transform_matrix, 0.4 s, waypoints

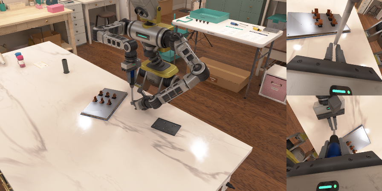R 359 138 977, 0 1 -100, 100 -5 0, 31. L 360 150 820, -8 -88 -46, -100 9 0, 11. Base. Camera 1246 1035 1683, -62 -56 -54, -67 74 0
right matrix: 0.054 0.999 0.002 0.359 0.999 -0.054 0.006 0.138 0.006 0.002 -1.000 0.977; gripper: 0.031
left matrix: -0.038 -0.996 -0.078 0.360 -0.459 0.087 -0.884 0.150 0.887 0.002 -0.461 0.820; gripper: 0.011
base: 0.000 0.000 0.000

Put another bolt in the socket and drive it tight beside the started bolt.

right matrix: 0.054 0.999 0.003 0.359 0.998 -0.054 0.007 0.138 0.007 0.002 -1.000 0.987; gripper: 0.000
left matrix: -0.038 -0.996 -0.078 0.361 -0.459 0.087 -0.884 0.162 0.887 0.002 -0.461 0.822
